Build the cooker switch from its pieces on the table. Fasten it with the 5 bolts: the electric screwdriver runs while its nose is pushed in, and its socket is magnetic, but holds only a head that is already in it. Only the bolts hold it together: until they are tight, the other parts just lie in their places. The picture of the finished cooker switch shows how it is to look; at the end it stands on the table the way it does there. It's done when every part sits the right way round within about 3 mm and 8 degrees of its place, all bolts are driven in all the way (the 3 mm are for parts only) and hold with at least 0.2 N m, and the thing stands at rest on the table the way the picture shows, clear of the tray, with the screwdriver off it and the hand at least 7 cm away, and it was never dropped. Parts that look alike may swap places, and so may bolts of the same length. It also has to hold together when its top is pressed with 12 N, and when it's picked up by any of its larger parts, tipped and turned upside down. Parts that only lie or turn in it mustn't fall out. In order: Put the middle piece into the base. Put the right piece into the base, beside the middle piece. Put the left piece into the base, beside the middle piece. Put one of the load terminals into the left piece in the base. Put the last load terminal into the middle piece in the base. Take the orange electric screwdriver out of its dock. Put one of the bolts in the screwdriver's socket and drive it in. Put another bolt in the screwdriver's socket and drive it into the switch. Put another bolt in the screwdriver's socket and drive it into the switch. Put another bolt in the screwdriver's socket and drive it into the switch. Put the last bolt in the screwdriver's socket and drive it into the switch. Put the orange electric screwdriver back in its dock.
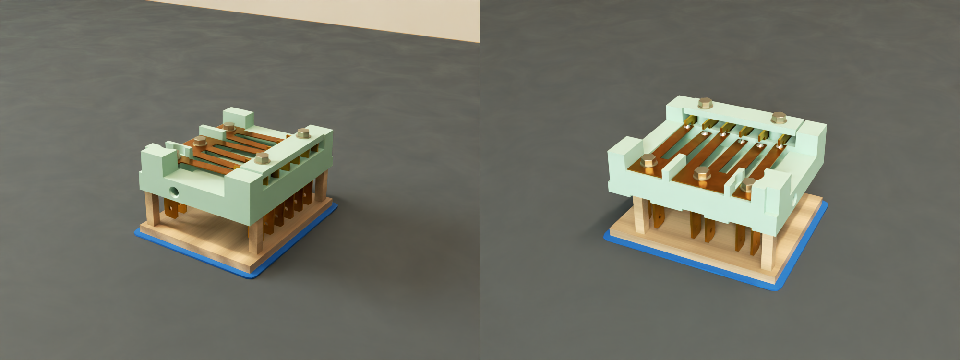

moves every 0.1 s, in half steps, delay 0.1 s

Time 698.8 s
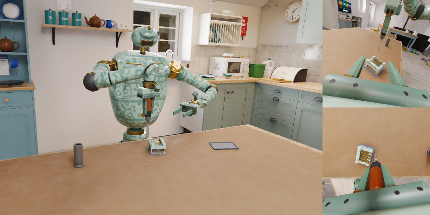C513 R481580562499600502418500443029e414542566 L528590601435521427425500567059e592571707

R413488459500548500500
R413486454500550500500
R416488453500550500500e428490515
R415486450500550500500
R412488451499550502500
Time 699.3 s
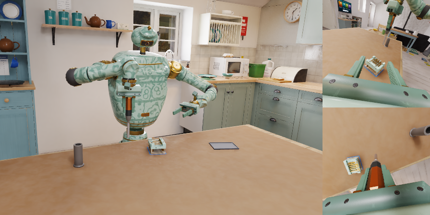C513 R460577550501600502402501482029e392539570 L528591601435521427425500567059e593571707

R410488451499550502500
R412488451500550500500
R414486452500548500500
R411486453500548500500
R411484453500550500500
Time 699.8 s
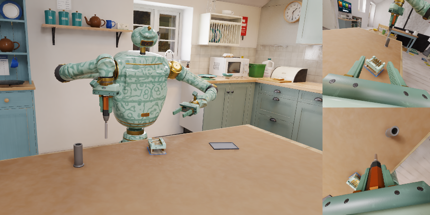C513 R436574536502600502404501528029e378535576 L528590601435521427425500567059e593571707

R409486454500550500500
R410488455499548502500
R423490461499540502500
R444490469500530500500
R470492483500518500500
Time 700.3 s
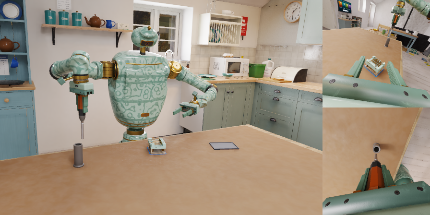C513 R413572525503600502424501565029e371534581 L528590601435521427425500567059e593571707

R492496494
hold
hold
hold
hold
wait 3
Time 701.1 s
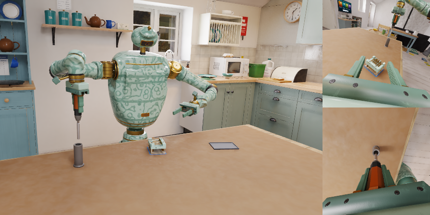C513 R413572524502600502425501566029e371534580 L528590601435521427425500567059e593571707

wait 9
R499498502
R499506502
R497518501
R497534501
R497548503
R498558504
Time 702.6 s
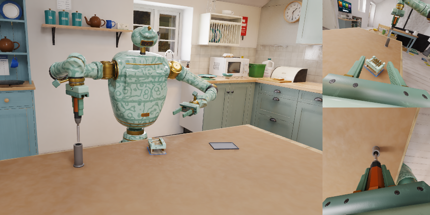C513 R413578524502600502425500566029e370536581 L528590601435521427425500567059e593571707

R501564503
R499568502
R497562501
R497550501
R499538502
